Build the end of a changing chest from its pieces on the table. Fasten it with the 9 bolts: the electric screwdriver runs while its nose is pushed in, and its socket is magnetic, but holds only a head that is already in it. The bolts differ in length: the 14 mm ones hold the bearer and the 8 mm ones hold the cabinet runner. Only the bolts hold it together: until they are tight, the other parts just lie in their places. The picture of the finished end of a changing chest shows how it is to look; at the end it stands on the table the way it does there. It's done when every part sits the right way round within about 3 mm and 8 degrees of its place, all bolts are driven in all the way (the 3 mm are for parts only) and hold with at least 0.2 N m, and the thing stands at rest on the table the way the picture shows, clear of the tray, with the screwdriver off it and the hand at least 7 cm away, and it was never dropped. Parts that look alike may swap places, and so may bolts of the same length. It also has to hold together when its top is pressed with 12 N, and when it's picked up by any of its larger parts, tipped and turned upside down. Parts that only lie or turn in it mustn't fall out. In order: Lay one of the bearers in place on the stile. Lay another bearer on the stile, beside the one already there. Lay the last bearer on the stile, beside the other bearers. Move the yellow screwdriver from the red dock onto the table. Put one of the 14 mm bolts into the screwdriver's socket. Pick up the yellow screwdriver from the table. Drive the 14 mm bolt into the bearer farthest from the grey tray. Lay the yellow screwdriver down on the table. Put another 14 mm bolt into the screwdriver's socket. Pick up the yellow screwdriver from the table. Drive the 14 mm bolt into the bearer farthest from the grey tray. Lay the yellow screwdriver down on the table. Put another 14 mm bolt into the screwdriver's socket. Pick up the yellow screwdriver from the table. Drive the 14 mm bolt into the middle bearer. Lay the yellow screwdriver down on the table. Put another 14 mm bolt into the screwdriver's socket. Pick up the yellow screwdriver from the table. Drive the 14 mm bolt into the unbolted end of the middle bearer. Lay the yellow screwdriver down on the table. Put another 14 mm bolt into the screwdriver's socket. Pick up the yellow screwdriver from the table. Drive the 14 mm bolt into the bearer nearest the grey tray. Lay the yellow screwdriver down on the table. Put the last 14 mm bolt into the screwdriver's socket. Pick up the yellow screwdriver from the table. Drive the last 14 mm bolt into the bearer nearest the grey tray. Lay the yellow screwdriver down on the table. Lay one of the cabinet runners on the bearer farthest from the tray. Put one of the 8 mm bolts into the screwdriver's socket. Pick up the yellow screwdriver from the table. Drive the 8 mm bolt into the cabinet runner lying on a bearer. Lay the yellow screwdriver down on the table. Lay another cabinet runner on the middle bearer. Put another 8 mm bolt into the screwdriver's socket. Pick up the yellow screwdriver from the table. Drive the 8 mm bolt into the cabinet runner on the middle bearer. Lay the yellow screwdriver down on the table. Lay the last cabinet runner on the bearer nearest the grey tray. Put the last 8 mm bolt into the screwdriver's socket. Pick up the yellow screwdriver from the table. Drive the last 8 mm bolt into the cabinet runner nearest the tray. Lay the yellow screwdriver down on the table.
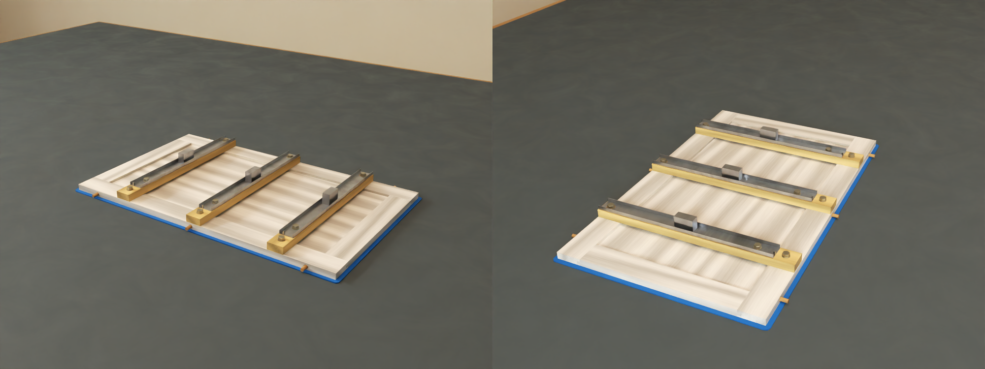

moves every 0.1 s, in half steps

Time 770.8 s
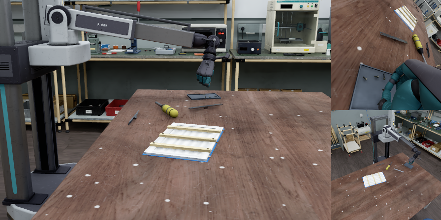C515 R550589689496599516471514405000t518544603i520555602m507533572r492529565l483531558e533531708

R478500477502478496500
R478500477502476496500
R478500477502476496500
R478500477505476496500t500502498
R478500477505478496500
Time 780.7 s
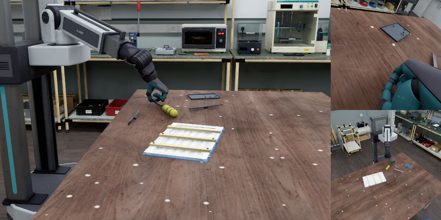C515 R486597641480597512590513542000t518543603i520554602m507533570r493529564l483531557e456537636

R498500499508500479500
R496502498509500482500
R499502497509502482500
R503502499508502479500
R503502499508500479500
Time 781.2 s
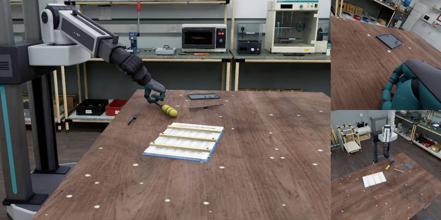C515 R487597641499598519591493541000t518543603i520554602m507533570r493529564l483531557e448541633

R503500499507500481500
R501500498507500481500
R499500497509500482500
R498500499510500480500
R498500499508500479500
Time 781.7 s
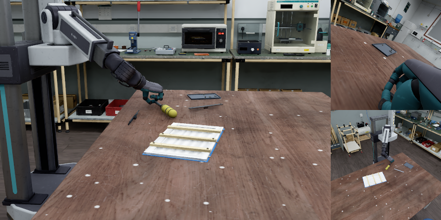C515 R487597641516595527588474540000t519543603i520554602m507533570r493529564l483531557e442546631

R501502498507500481500
R501504498507500481500
R503504499508500479500
R503502499510500480500
R503500499509500482500
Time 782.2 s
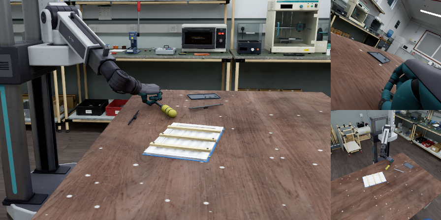C515 R488597641533588534581456537000t519543603i520554602m507533570r493529564l483531557e437553628

R501500498507500481500
R498500499505500487500
R498502499503500495500
hold
R503500499
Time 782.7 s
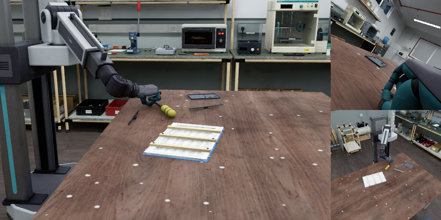C515 R487597641540584536578448536000t519543603i520554602m507533570r493529564l483531557e434557627

R504500500
hold
hold
hold
Ri500497499
hold
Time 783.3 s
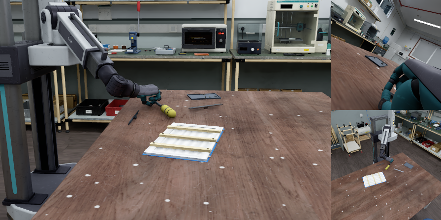C515 R488597641540584536578448536000t519543603i520554602m507533570r493529564l483531557e435557627

R500500504t500504496i500499500
R498500508t500502498
R497500510t500500499i500501500m500500504r499501502l500500504
R496500512m500501507r499501504l500500506
R496502512m500501508r499501505l500500506
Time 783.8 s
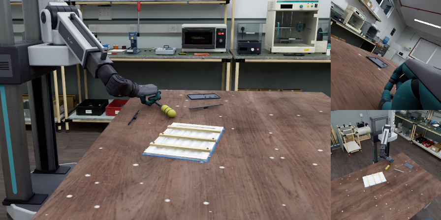C515 R487597643540584536578448536000t518543603i520555603m507533573r492529567l483531559e434557629

R497500510t499500500i500499499r499500504l500500505
R499500511m500501504
R499500511i500499500r500500501l501501503
R502500501r500500501
R503500495
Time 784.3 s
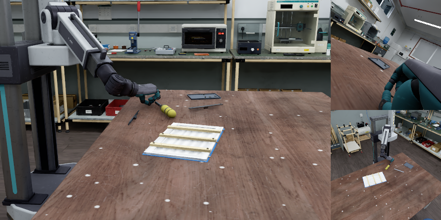C515 R486597646540584536578448536000t517543603i520554602m507534580r492530572l483531564e433557631

hold
hold
Rr500500499
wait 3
R502498501m499500501
R502492501t500497501i499503501m499501503r500500501l500501502
R501482503t500492501i499506501m499501505r500501503l500500504
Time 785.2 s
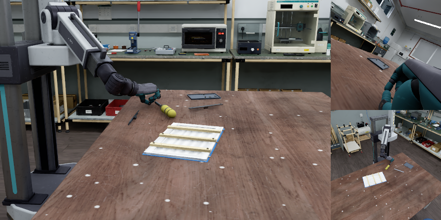C515 R486596645540584536578448536000t517542603i519555603m506534581r492530573l483531565e433556631

R501472503499500502500t500491502i499508502m500501505l500500505
R502470501495502504500t500497501i500502501m500501503r500501503l500500504
R505474496493502510500t500497501i499503501m500501502r499501502
R507482490489502512500t500495501i499504501l500501502
R511486488488502514500t500491500i499508501m500501501
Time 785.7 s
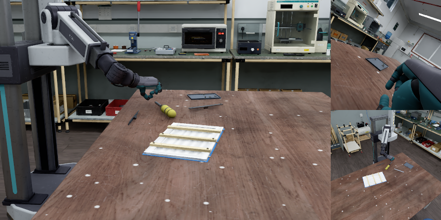C515 R486589644535588531581455537000t517534605i518562605m506536586r491532578l482532570e434547632

R512488486486504515500t500490500i499510500
R513490484486504515500t499490502i498511500
R510490485486504515500t499493501i499508500
R510490485487504516500
R510490485487504516500t500498499
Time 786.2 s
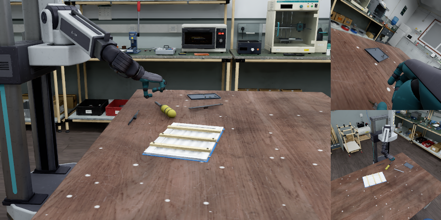C515 R489587639521596518588474539020t517521606i517575605m506536587r491532578l482532570e439538633

R512490486486504515500
R512490486486504515500
R512490486487504516500
R512490486487502516500
R509490487487502516500
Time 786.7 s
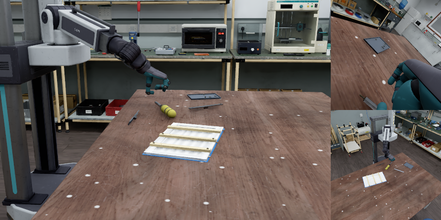C515 R491584635507600505592492539020t517521605i517575605m506536587r491532578l482532570e445531635

R509492487488504514500
R508494493492502512500
R505496496495500506500
hold
hold
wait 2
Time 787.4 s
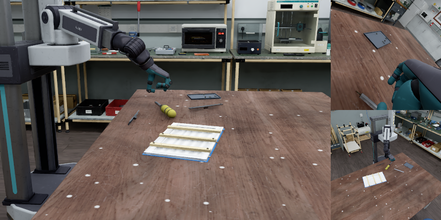C515 R491583633500600500593500538020t517521605i517575605m506536587r491532578l482532570e449527636

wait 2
Rt500499501i500501502m500500501
Rt501495507i500508509m499505507r500501503l500501502
Rt502486513i501518513m498525528r499508523l499505514
Rt500476515i502523512m498544534r497536542l494523531
Rt496475510i504517506m499556527r496561538l490551531
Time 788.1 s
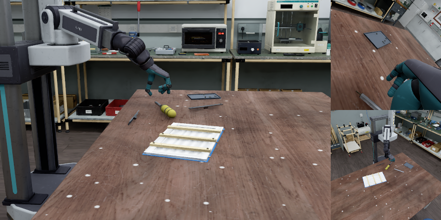C515 R491583633500600500593500538063t518503620i518596620m504566618r488549611l479543593e449527636

Rt498484504r497562520l491562515
Rt500491501i503505499m500525502r500542502l495545501
Rm500514499r501519497l500521495
Rt499498500r501508498l501508496
R503500499t498501500i500499501m500499500r500502499l501500500
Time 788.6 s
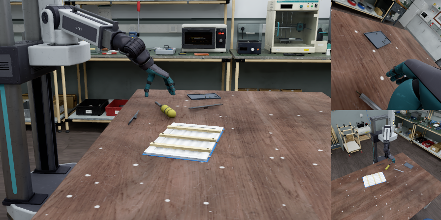C515 R491583633500600500593500538093t516490622i521603619m504604623r488605620l472599600e449527636

R505502494t498505500i500495502m500493500r500497499l500496502
R509502487t499508500i500492502m500489500r500492500l500493503
R513502475t500510500i500490503m500489500r500490500l500492504
R516500461t500511500i500490502m500489500r500489500l500491503
R520500452t500511500m500489500r500489500
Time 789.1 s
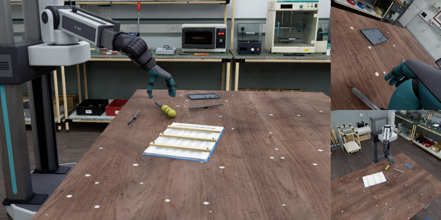C515 R494583628500600500593500538076t515500622i521592622m504590623r488594620l472589604e452527631

R521502450t500511500i500492501m500495500r500490500l500498501
R524502449t500505500i500496501m499500500r500496500l500500501
R522500448500502500500i500494501m500499500r500496500l500499501
R521500450t500505500i499493500m500497500
R520500456t500508500i499492500m500495500
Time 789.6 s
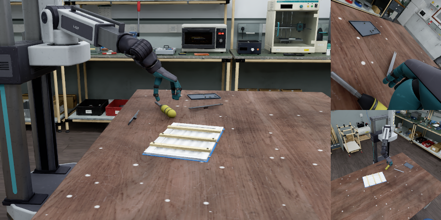C515 R499583615500600501593500537059t515510622i521583624m504584623r488585620l472586605e458528618

R515500465t500509499i500493499m500495499
R510500476499500502500t500507499
R506500488t500495500i500504500m500501500r500499500l500499500
Rt500494500i500507500m500503500
Rm500503501
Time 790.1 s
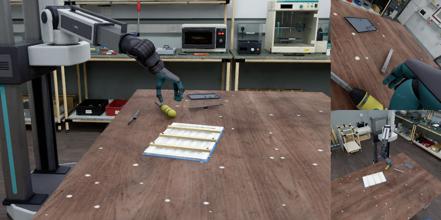C515 R502583609499600500593500537051t515514622i521580623m504581622r488583620l472584606e461528613

hold
Rl500501500
Rr500501500
hold
hold
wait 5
